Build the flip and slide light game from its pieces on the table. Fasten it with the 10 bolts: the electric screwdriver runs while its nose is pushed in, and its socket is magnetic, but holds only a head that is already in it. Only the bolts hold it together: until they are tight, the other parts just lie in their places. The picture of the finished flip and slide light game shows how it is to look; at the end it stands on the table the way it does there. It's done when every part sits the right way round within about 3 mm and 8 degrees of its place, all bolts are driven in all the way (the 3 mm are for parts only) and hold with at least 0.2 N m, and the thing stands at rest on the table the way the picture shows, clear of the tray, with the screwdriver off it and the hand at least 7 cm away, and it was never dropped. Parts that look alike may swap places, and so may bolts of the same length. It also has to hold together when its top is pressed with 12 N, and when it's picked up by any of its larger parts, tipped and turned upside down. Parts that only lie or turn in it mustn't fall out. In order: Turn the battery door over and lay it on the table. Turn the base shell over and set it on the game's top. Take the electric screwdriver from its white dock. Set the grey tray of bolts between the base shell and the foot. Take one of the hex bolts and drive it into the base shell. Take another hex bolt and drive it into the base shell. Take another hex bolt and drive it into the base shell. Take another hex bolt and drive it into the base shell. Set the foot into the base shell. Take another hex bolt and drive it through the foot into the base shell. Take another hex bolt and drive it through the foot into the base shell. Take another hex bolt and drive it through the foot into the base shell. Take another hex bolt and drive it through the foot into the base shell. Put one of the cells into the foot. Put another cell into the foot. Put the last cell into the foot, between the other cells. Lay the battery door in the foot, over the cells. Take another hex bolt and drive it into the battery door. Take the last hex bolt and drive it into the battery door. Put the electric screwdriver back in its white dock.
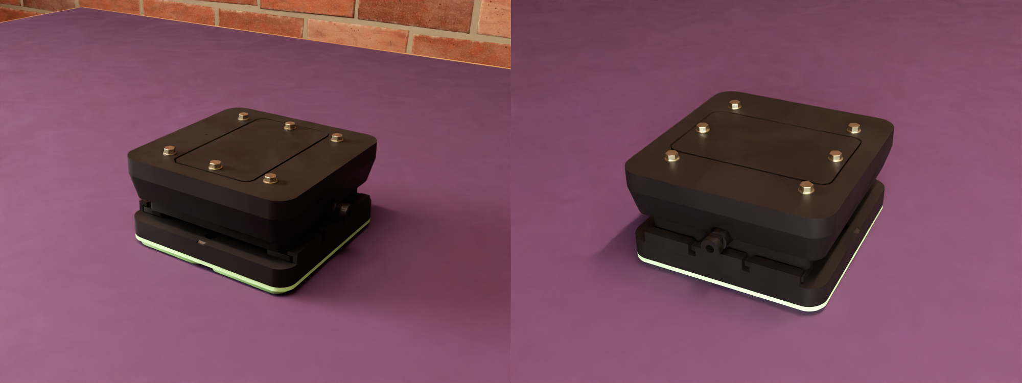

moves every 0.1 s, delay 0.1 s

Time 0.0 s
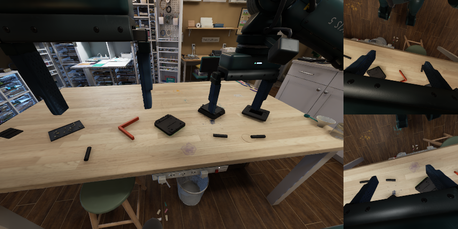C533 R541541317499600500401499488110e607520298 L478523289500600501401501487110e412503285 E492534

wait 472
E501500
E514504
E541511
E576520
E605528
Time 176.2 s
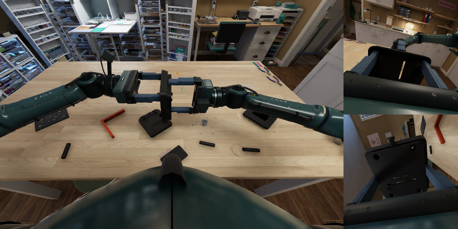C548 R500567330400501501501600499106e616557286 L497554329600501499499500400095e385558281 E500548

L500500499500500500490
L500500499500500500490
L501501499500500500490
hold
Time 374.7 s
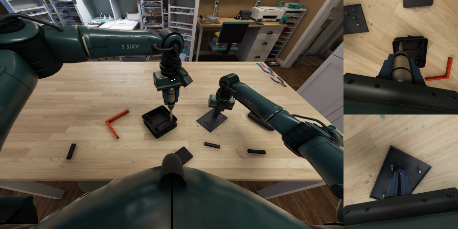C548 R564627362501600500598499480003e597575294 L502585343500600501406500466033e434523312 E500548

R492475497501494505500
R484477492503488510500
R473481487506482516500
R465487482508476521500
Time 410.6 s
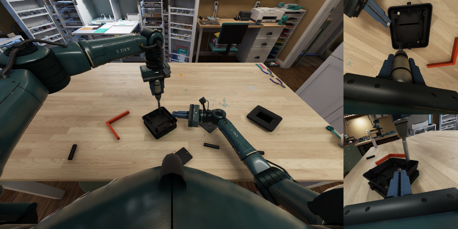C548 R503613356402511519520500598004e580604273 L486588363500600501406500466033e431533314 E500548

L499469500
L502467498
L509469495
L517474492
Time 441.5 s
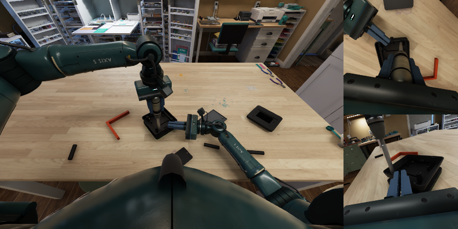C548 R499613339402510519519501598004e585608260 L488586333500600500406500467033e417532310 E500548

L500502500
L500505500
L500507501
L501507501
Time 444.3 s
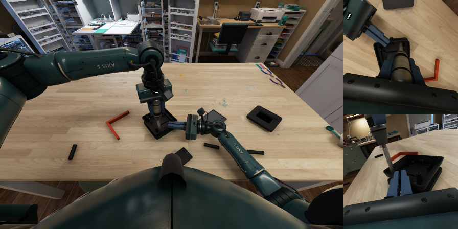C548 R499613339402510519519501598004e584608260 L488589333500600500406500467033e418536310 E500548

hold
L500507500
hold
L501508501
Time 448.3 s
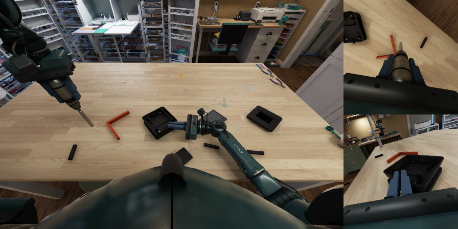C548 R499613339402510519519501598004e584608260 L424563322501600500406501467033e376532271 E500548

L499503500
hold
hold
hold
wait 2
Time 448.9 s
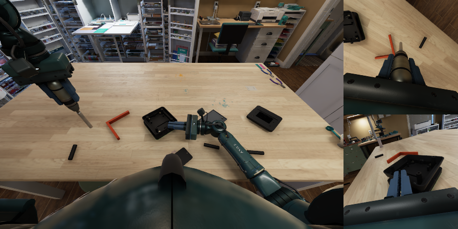C548 R499613339402510519519501598004e584608260 L423564322501600500406501467033e375532270 E500548

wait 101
R501507499
R501505499
R503500500
R505492500
R510483499
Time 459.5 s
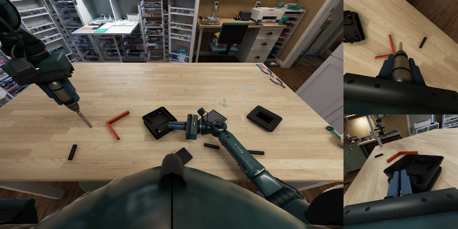C548 R499613339402512519519502598004e585608259 L423564322501600500406501467033e375532270 E500548

R516476497500500499500 L500499500
R525476498499500497522
R533479500496500495500
R541487504494501492500
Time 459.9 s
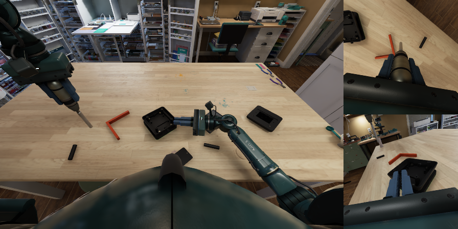C548 R507604338403515519519502598011e592605259 L423564322501600500406501467033e375532270 E500548

R549495508491502488500
R553502511489502484500
R555505512488503482500e529473510
R556507512488504482500
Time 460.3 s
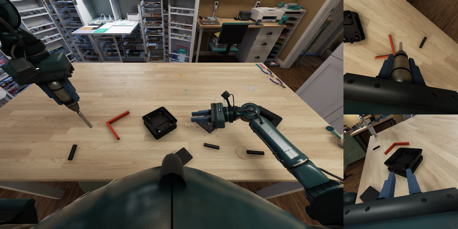C548 R528603342408535518523511597026e606595262 L423564322501600500406501467033e375532270 E500548

R559506513488504482500
R561506513488505482500
R559506511488506482500
R554506508489506482500
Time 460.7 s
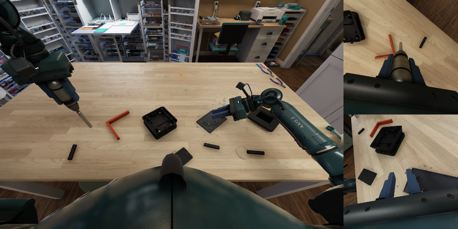C548 R552605347422560515534521592026e616583265 L423564322501600500406501467033e375532270 E500548

R551506507490506482500
R550506508491506482500
R553505511491507482500
R555505512492508481500
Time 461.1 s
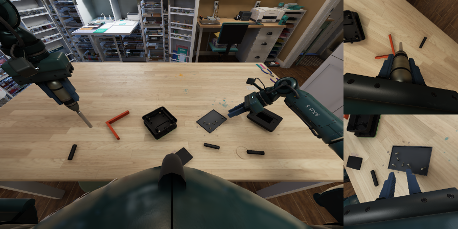C548 R574608350441580512548523585026e621574269 L423564322501600500406501467033e375532270 E500548

R556506512492509481500
R556505511492509481500
R558504510493509480500
R558504509494509480500
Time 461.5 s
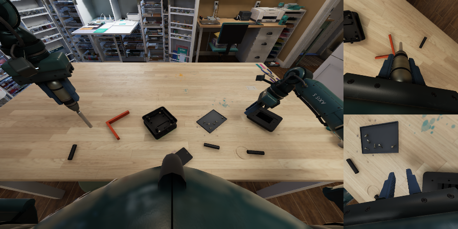C548 R598610355465593507564518575026e621567274 L423564322501600500406501467033e375532270 E500548

R558504508495509480500
R553506508495508482500
R544510508496507485500
R533515507498505488500
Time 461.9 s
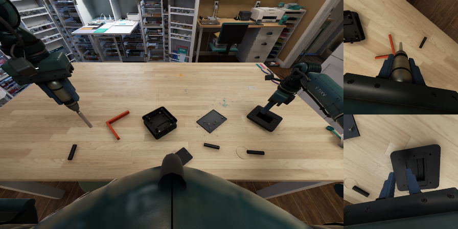C548 R621612358491600502576506565026e620562280 L423564322501600500406501467033e375532270 E500548

R520518505499503493500
R510518502500501496500
R503513502
R500508501
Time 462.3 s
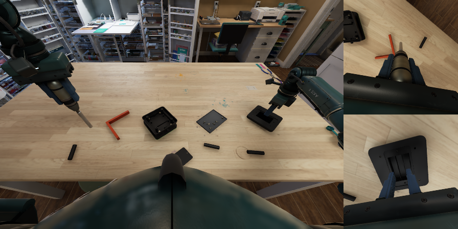C548 R629618359501600500578499562026e617562284 L423564322501600500406501467033e375532270 E500548

hold
hold
hold
hold
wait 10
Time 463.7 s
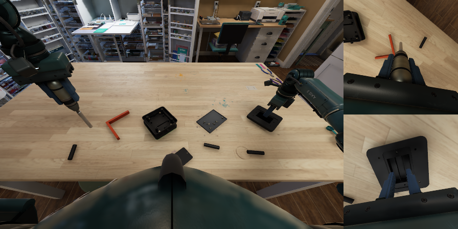C548 R629620359501600501578499562026e616563284 L423564322501600500406501467033e375532270 E500548

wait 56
R500502499
R501504499
R501505500
R500506500
R500506500
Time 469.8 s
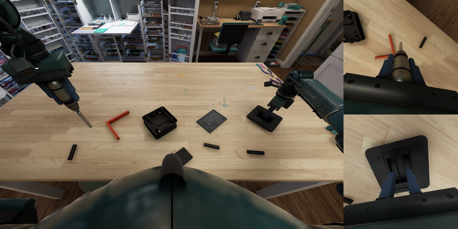C548 R629621359501600501578499562026e616563284 L423564322501600500406501467033e375532270 E500548

R500506500500501500500
R500506500
R500507500
R501507500
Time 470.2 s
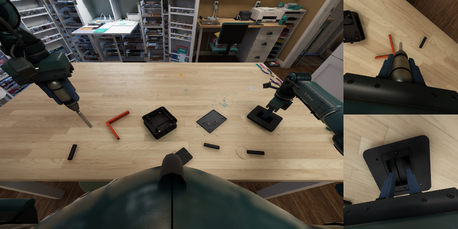C548 R629623359501600501579499562026e616564284 L423564322501600500406501467033e375532270 E500548

R501507500
R500506500
R500506500
R500507500
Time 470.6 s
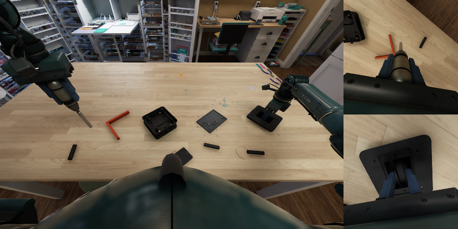C548 R629626359501600501579499562026e615565284 L423564322501600500406501467033e375532270 E500548

R500507500
R500505500
R500502500
hold
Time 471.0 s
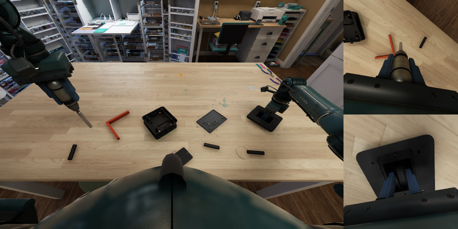C548 R629629359501600500579499562026e614565285 L423564322501600500406501467033e375532270 E500548

R499500500500500500474
hold
hold
hold
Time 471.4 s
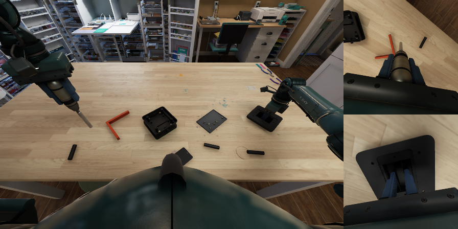C548 R629629359501600500579499562018e614566285 L423564322501600500406501467033e375532270 E500548

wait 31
R500499500
R500496500
R500490500
R499482500
R494476499500498500500
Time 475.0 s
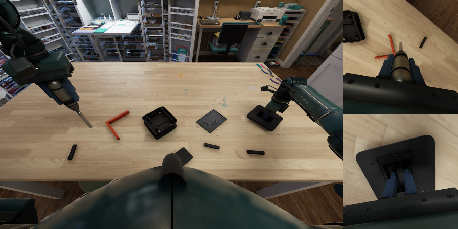C548 R629627359501600500579499562017e615565284 L423564322501600500406501467033e375532270 E500548

R486473499500495500500
R474474499500492500500
R463475499500489501500e501500498
R457479498499486501500
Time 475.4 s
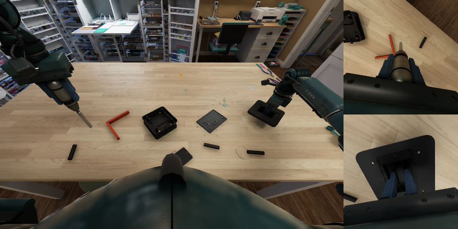C548 R623617359501600501575499567017e617562283 L423564322501600500406501467033e375532270 E500548

R455484497499485500500
R452487495500484500500
R450489493500484501500
R448490494500484501500
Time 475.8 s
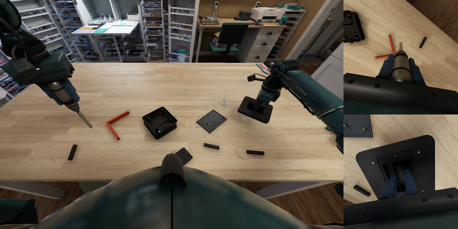C548 R604610358501600501559499581017e617564283 L423564322501600500406501467033e375532270 E500548

R446491497500483500500
R446493499500483500500
R447494499500484500500
R448496498500484501500
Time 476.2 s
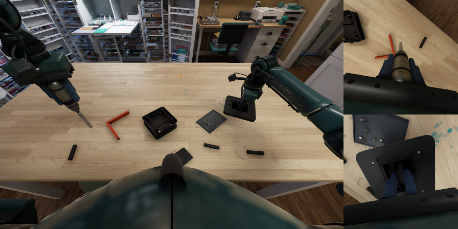C548 R581607357500600501538499593017e612565287 L423564322501600500406501467033e375532270 E500548

R446497497500484501500e480499519
R445497497500483500500
R446496497500483500500
R447496496500483501500e476492519
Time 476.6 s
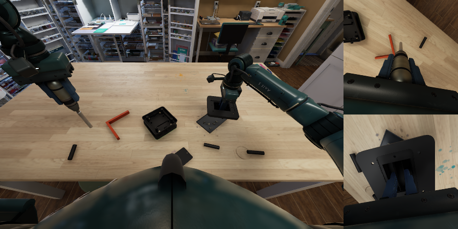C548 R559605356500600501515499599017e604565295 L423564322501600500406501467033e375532270 E500548

R449497495500484500500
R450496495500484500500
R448496494500484500500
R445495495500483501500
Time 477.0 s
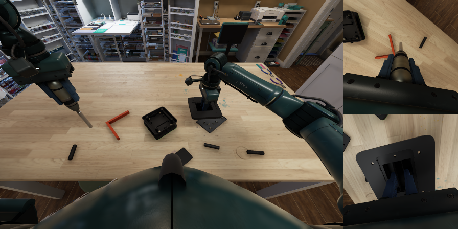C548 R537604354500600501491499600017e592563303 L423564322501600500406501467033e375532270 E500548

R445496496500483501500
R448497497500483501500
R453499498501485500500
R453502497501485500500
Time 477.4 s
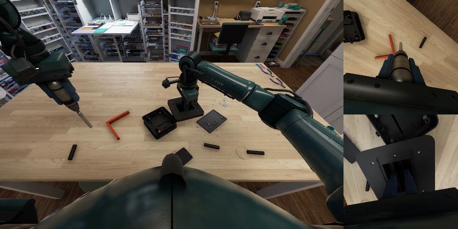C548 R514602352499600500468499595017e577561309 L423564322501600500406501467033e375532270 E500548

R451503495500485500500
R453507495500485500500
R460513495500488500500
R474517497501492501500
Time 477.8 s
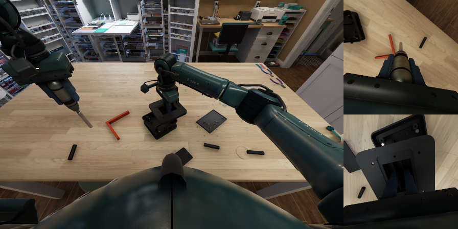C548 R494604350500600500448500585017e560559311 L423564322501600500406501467033e375532270 E500548

R485519499501495501500
R493517500
R497513500
R499507500
